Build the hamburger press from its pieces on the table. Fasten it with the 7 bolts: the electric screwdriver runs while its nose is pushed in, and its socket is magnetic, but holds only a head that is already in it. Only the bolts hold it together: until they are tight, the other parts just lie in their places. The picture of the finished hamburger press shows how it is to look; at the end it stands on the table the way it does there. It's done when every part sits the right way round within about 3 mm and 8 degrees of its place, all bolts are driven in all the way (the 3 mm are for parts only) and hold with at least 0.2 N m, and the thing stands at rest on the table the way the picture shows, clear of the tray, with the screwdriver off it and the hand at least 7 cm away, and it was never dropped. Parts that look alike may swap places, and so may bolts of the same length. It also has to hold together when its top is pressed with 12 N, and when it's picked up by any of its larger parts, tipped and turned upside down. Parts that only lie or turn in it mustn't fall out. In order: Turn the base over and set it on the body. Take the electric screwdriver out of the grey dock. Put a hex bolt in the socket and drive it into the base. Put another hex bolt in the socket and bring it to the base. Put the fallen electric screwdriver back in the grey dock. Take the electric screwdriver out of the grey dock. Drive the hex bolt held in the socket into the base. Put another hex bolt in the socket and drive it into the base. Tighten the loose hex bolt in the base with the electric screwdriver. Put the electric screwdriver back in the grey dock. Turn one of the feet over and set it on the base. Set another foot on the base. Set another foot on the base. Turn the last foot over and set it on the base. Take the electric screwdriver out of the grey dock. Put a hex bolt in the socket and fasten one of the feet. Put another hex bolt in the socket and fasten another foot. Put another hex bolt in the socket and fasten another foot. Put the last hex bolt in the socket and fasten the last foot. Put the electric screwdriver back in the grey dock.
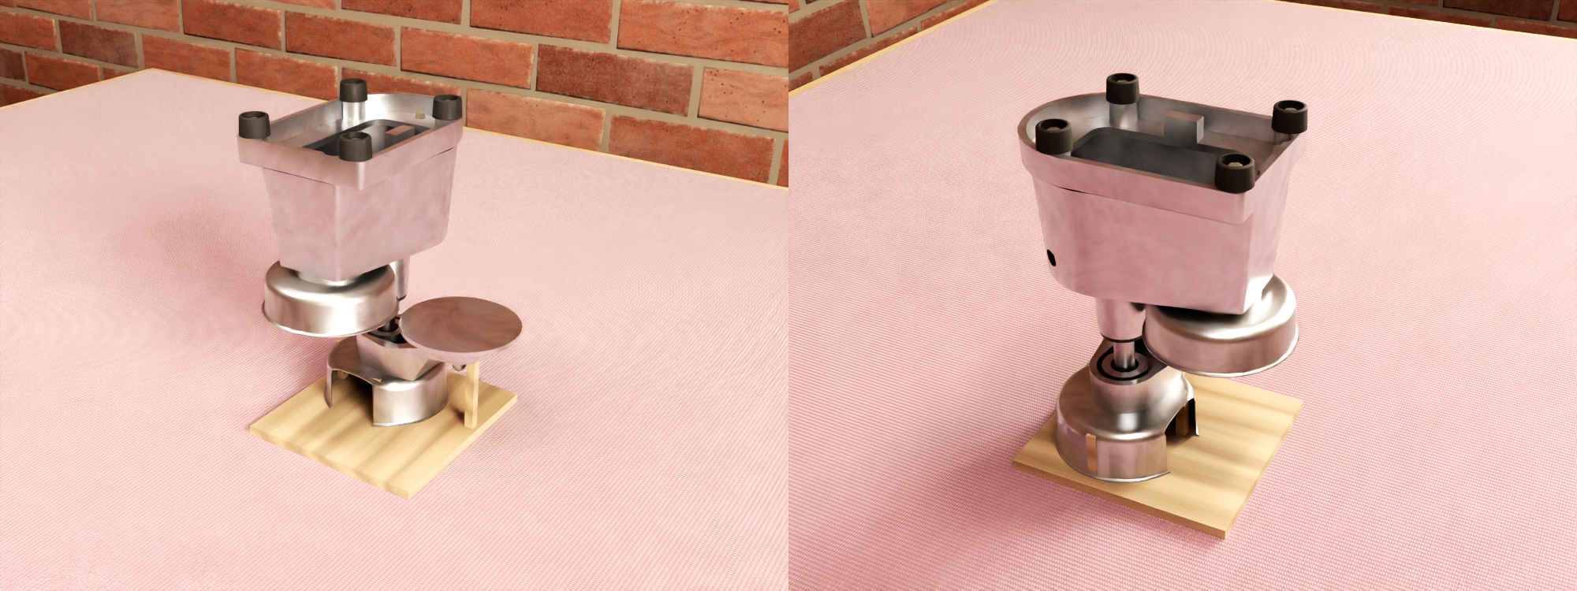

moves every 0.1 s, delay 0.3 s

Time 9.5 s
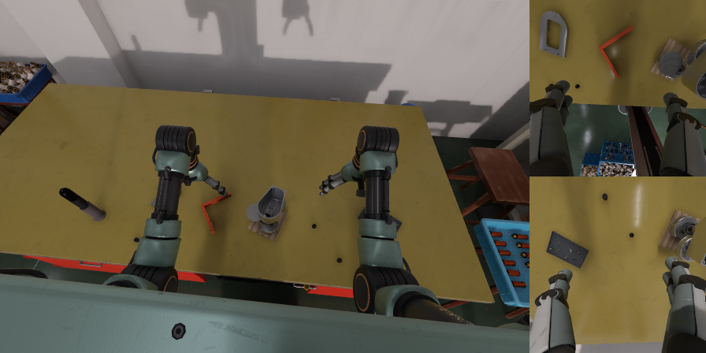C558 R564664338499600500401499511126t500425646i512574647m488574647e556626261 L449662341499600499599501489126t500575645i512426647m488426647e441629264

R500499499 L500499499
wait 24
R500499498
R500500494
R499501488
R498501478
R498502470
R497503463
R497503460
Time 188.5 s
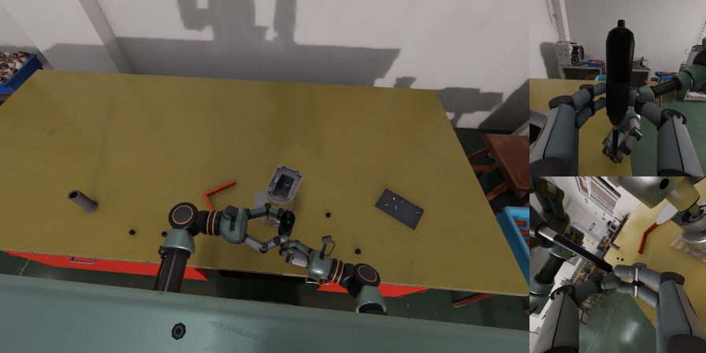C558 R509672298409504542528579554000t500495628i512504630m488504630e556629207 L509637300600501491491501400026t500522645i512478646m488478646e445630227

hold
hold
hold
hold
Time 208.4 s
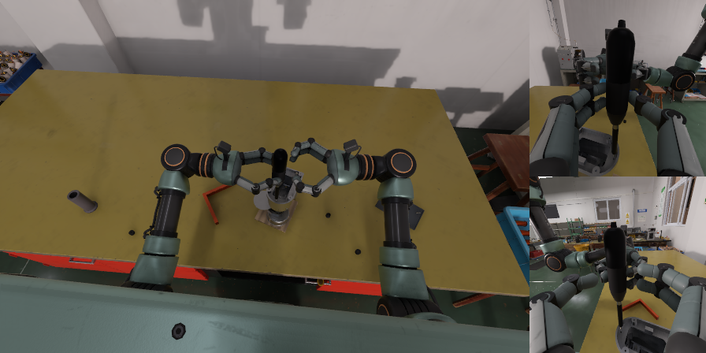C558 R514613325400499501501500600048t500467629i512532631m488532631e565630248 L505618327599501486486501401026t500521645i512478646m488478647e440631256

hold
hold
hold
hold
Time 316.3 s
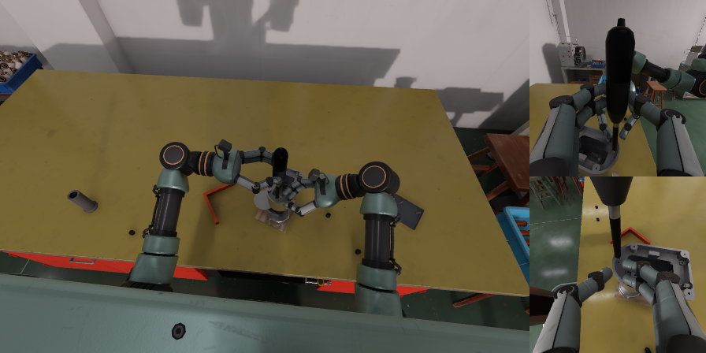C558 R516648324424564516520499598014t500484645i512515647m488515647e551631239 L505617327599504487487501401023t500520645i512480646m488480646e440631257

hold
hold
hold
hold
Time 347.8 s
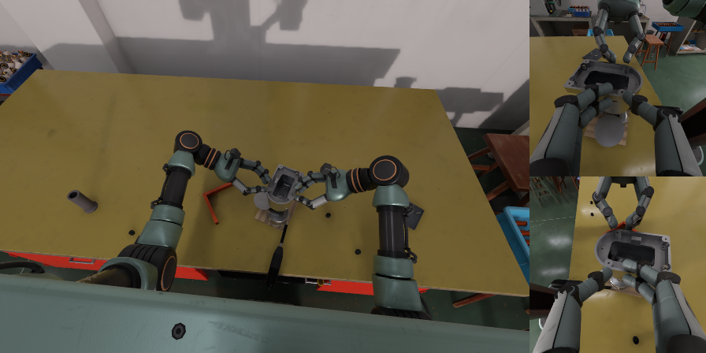C558 R524651329425564516520499598014t500484646i512515647m488514647e561631244 L498649339587543476473501404014t500516645i512485646m488485646e440626273

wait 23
R500499499499500500500
hold
hold
R499500499
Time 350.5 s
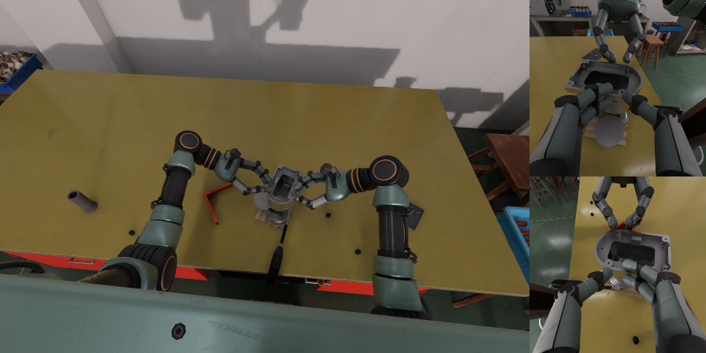C558 R524651329425564515520500598014t500484646i512515647m488514647e561631244 L498649339587543476473501404014t500516645i512485646m488485646e440626273

hold
hold
R500499499
hold
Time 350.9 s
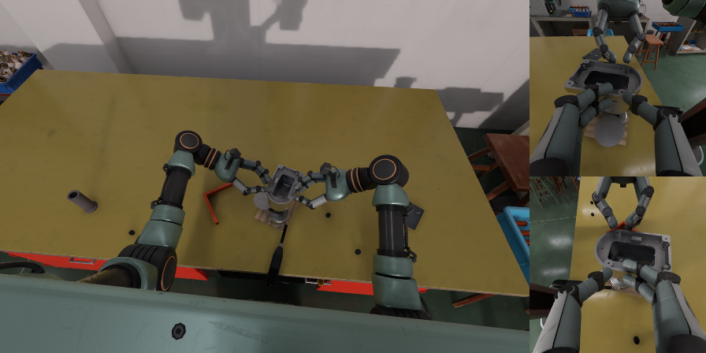C558 R524651329425564515520500598014t500484646i512515647m488514647e561631244 L498649338587543476473501404014t500516645i512485646m488485646e440626273

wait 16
R499499499
hold
hold
Rm500501500
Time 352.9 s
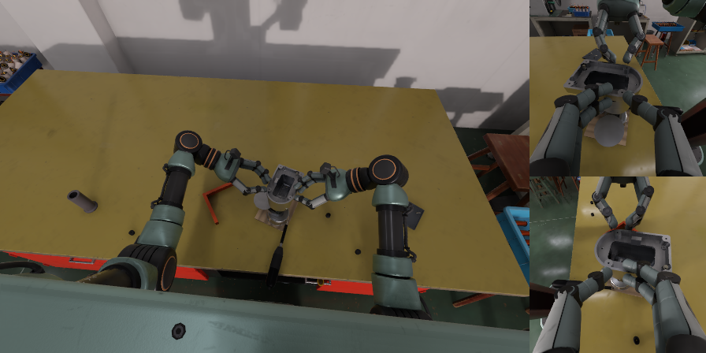C558 R524651329425564515520500598014t500484646i512515647m488514647e561631244 L498649338587543476473501404014t500516645i512485646m488485646e440626273

hold
hold
hold
hold
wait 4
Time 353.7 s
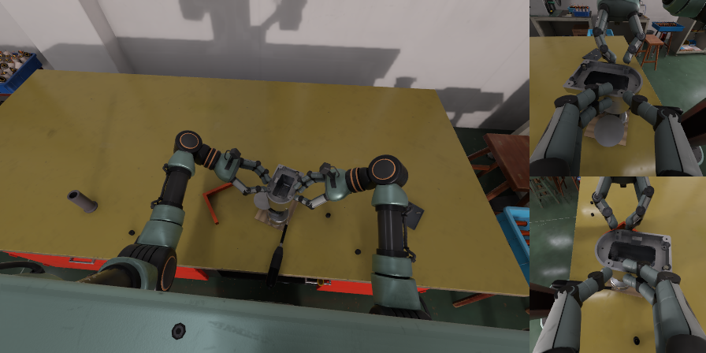C558 R524651329425564515520500598014t500484646i512515647m488515646e561631244 L498649339587543476473501404014t500516645i512485646m488485646e440626273

hold
hold
hold
hold
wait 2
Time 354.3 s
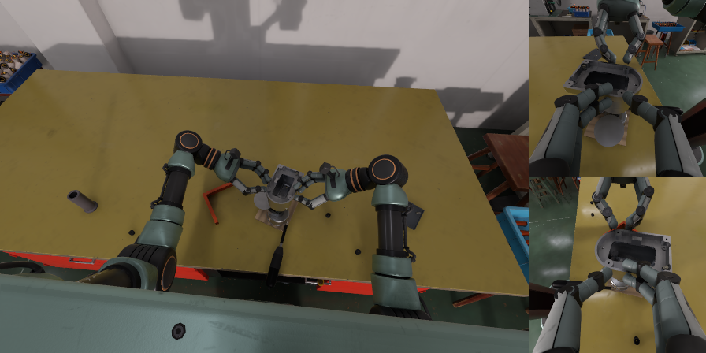C558 R524651329425564515520500598014t500484646i512515647m488515646e561631244 L498649339587543476473501404014t500516645i512485646m488485646e440626273

hold
hold
hold
hold
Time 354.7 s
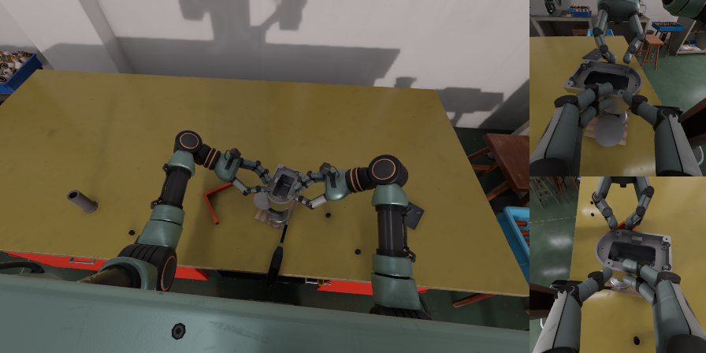C558 R524651329425564515520500598014t500484646i512515647m488515646e561631244 L498649339587543476473501404014t500516645i512485646m488485646e440626273

hold
hold
hold
hold
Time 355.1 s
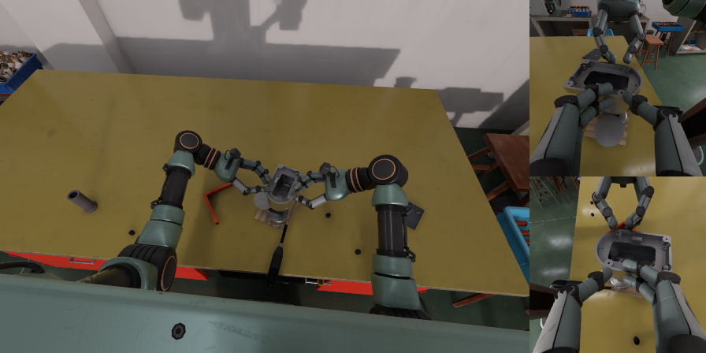C558 R524651329425564515520500598014t500484646i512515647m488515646e561631244 L498649339587543476473501404014t500516645i512485646m488485646e440626273

Lt500501500
hold
hold
hold
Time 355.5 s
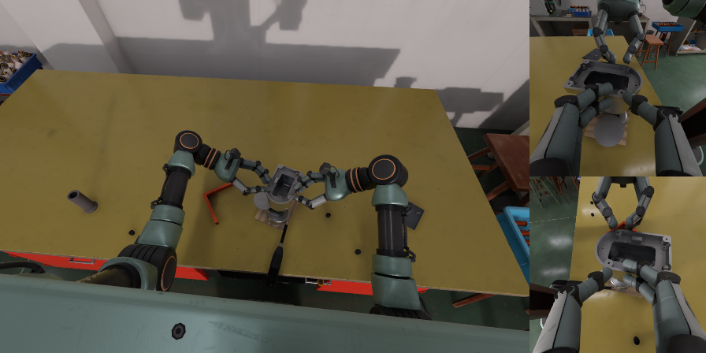C558 R524651329425564515520500598014t500484646i512515647m488515646e561631244 L498649339587543476473501404014t500516645i512485646m488485646e440626273

hold
hold
hold
hold
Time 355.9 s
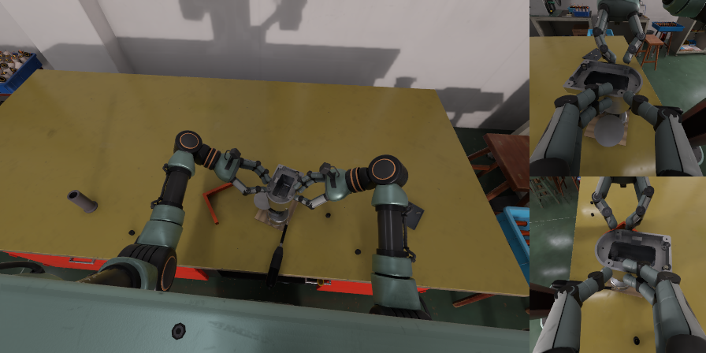C558 R524651329425564515520500598014t500484646i512515647m488515646e561631244 L498649339587543476473501404015t500517645i512485646m488485646e440626273

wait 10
R501499498 L499499500
R502499498 L498499500
R504498497 L496498501
R507495496 L495497501
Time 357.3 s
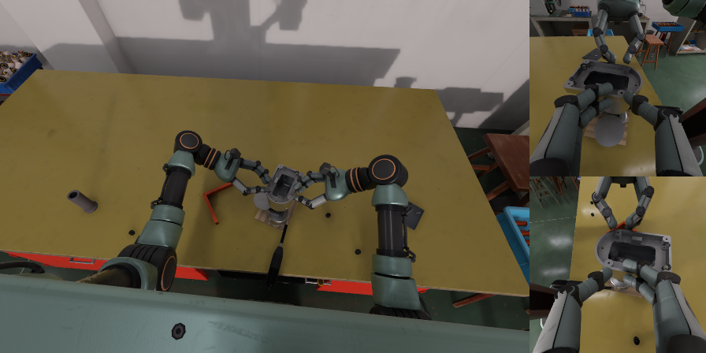C558 R524651329425564515520500598014t500484646i512515647m488515646e561631244 L498649339587543476473501404015t500517645i512485646m488485646e440626273

R510488494 L492491502
R512480493 L491485503
R514476492 L489479505
R515474492 L488476505
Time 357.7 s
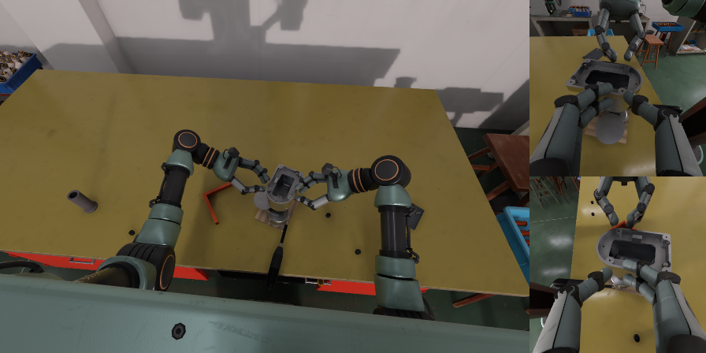C558 R526650328425564515520500598014t500484646i512515647m488515646e564631243 L496648339587543476473501404015t500517645i512485646m488485646e438626274

R513478493 L487474505
R509484494 L488475505
R504491496 L490480504
L493486502
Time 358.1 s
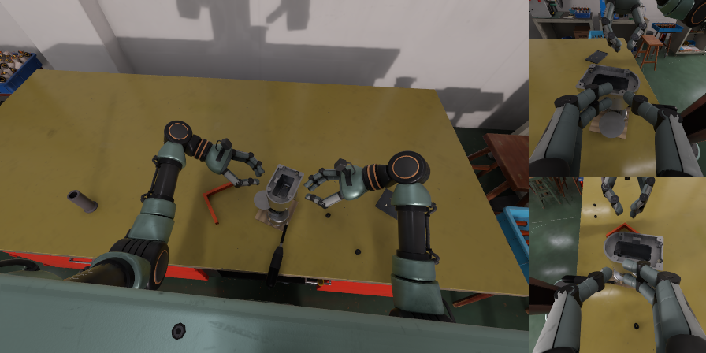C558 R532640325425564515520500598014t500484646i512515647m488515646e573630243 L492640342587543476473501404015t500517645i512485646m488485646e434624277

hold
hold
L500499499
hold
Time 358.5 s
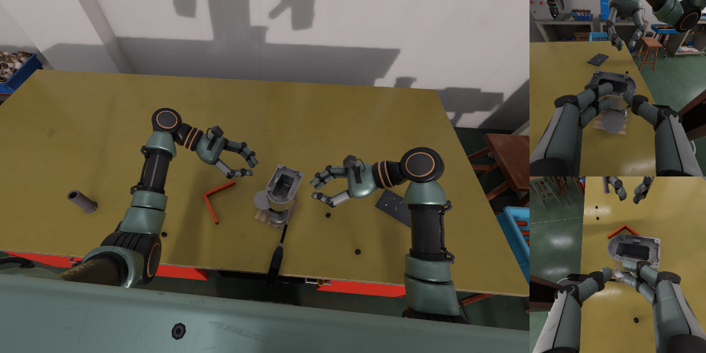C558 R533637324425564515519500598014t500484646i512515646m488515646e575629243 L488633343587543476473501404015t500517645i512485646m488485646e432623279

hold
hold
hold
hold
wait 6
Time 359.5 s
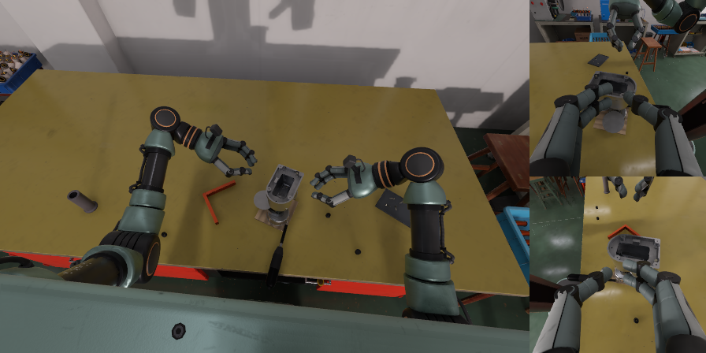C558 R533637324425564515519500598014t500484646i512515647m488515646e575629243 L488633344587543476473501404015t500517645i512485646m488485646e432623279

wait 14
B500496500
B500488500
B500477500
B500465500
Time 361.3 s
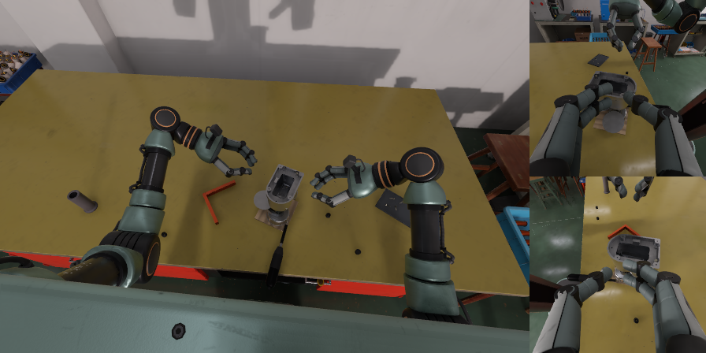C558 R534637324425564515519500598014t500484646i512515646m488515646e576629243 L488633343587542476473501404015t500517645i512485646m488485646e432623279

B500455500
B501447500
B501440501
B501434501
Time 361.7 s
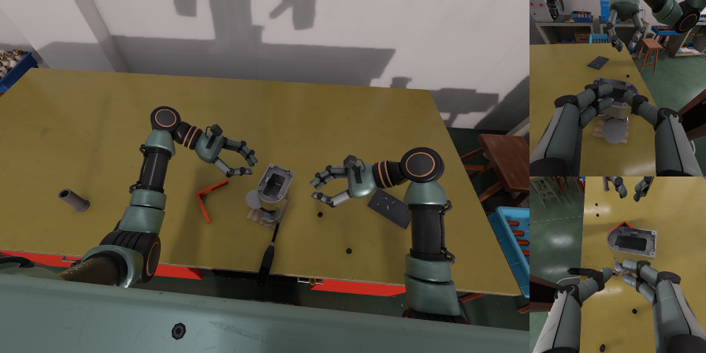C558 R534637324425564515519500598014t500484646i512515646m488515646e577629243 L489633343587542476473501404015t500517645i512485646m488485646e433623279

B500431500
B500430500
B500427500
B500430501
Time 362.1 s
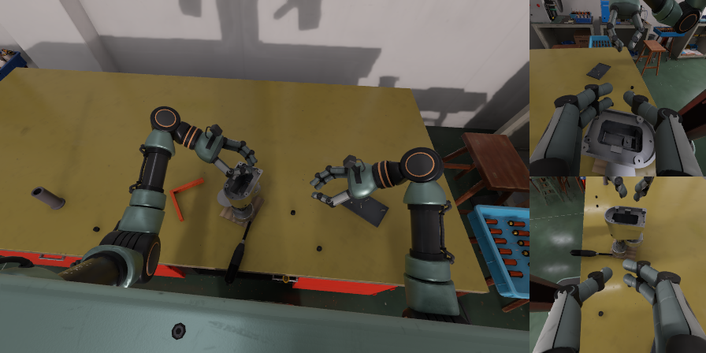C558 R533637324425564515519500598014t500484646i512515646m488515646e575629243 L488633343587543476473501404015t500517645i512485646m488485646e432623279

B500433500
B500437500
B501443500
B501452501
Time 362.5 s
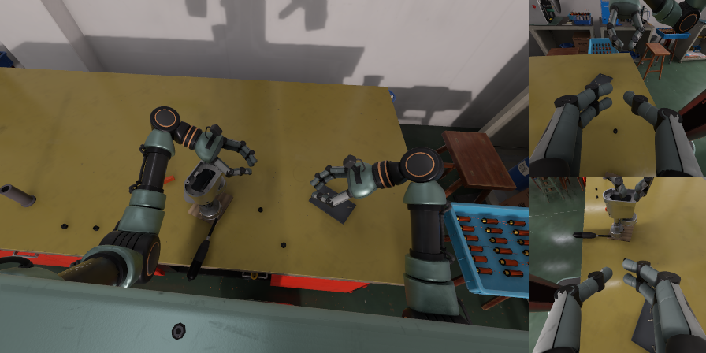C558 R533637324424564515519500598014t500484646i512515646m488515646e574629243 L488633344587543476473501404015t500517645i512485646m488485646e431623279

B500460500
B500469500
B500481500
B500492500
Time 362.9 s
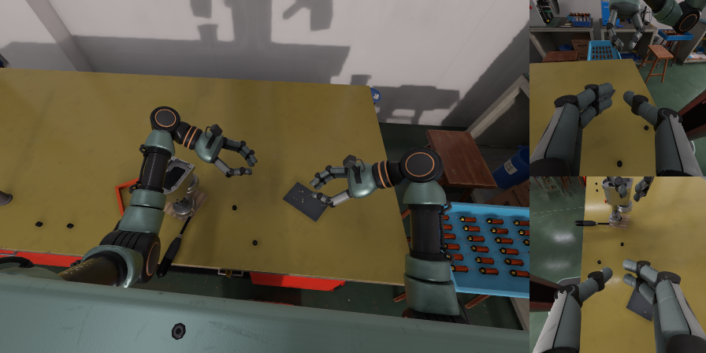C558 R533637324424564515519500598014t500484646i512515646m488515646e574629243 L488633344587543476473501404015t500517645i512485646m488485646e430623279

R497499500500500500500
hold
hold
hold
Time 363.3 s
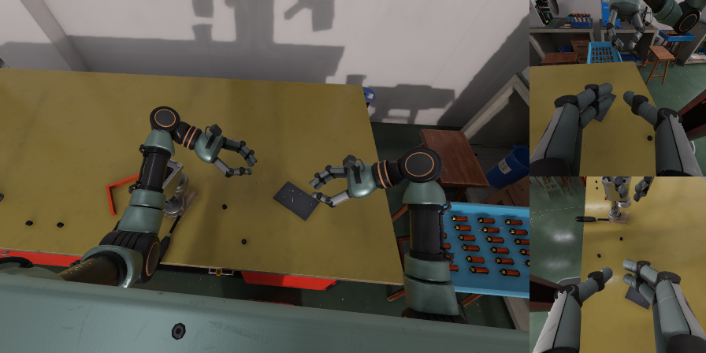C558 R533637324424564515519500598014t500484646i512515646m488515646e574629243 L487633344587543476473501404015t500517645i512485646m488485646e430623279

hold
hold
hold
hold
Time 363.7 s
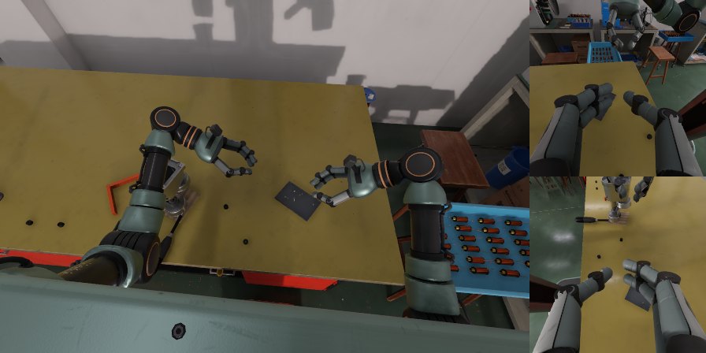C558 R533637325424564515519500598014t500484646i512515647m488515646e575629243 L488633344587543476473501404015t500517645i512485646m488485646e431623279

hold
hold
hold
Lt500503500i500497500m500497500
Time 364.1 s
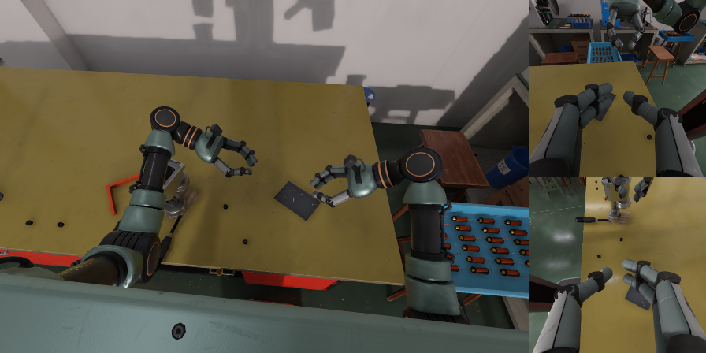C558 R534637324424564515519500598014t500484646i512515646m488515646e576629243 L488633343587543476473501404015t500517645i512485646m488485646e432623279

L499499498
L498500497500499501500t500504500i500496500m500496500
L496502496499498502500t500510500i500489500m500489500
L494503495499497502500t500504500i500496500m500496500
L492504493498496503500t500510500i500489500m500490500
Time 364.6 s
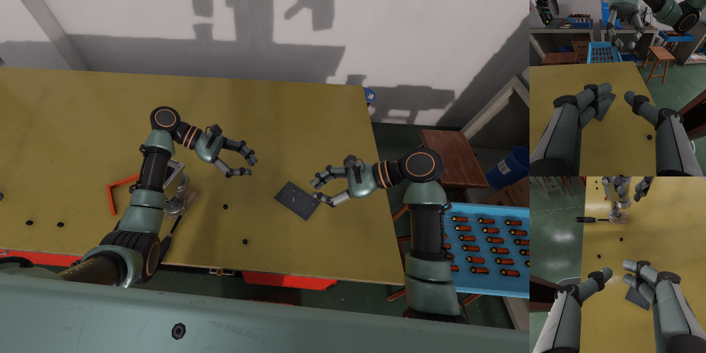C558 R534637324424564515519500598014t500484646i512515647m488515646e575629243 L488633343587543476473501404019t500519645i512483646m488483646e431623279

L490504492498495504500t500503500i500496500m500496500
L488505491497494505500t500511500i500489500m500489500
L485507489497493506500t500503500i500497500m500496500
L479511484496490508500t500510500i500490500m500490500
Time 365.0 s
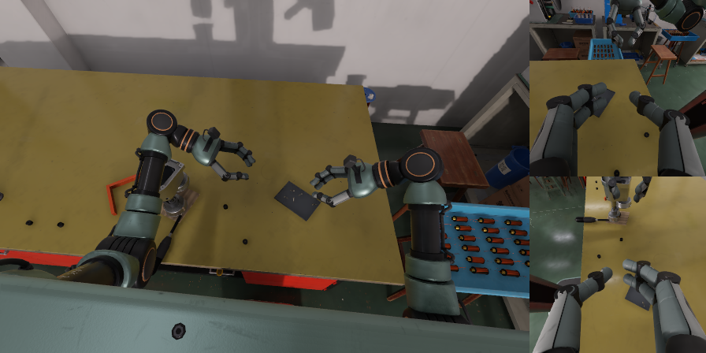C558 R534637324424564515519500598014t500484646i512515646m488515646e575629243 L485635342586546479478498402036t500527645i512474646m488475646e428624275

L474514480494487511500t500515500i500484500m500484500
L469516477493484513500t500521500i500479500m500479500
L465517476492482514500t500516500m500484500
L463519474492481515500
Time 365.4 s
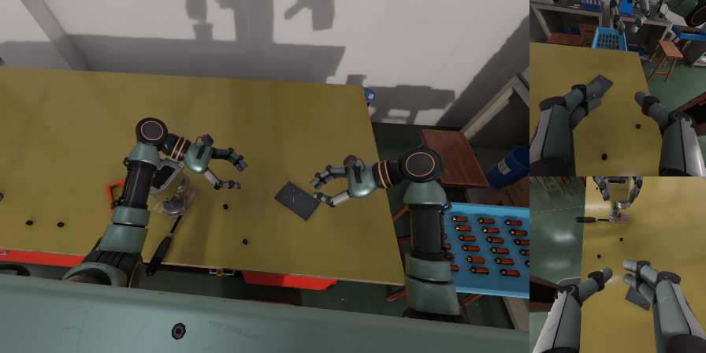C558 R533637324424564515519500598014t500484646i512515646m488515646e575629243 L478639337583554487491491401052t500535646i512466646m488466646e419626265

L464520474492481515500
L464521474492481516500
L464519475491481516500
L464519475491481516500
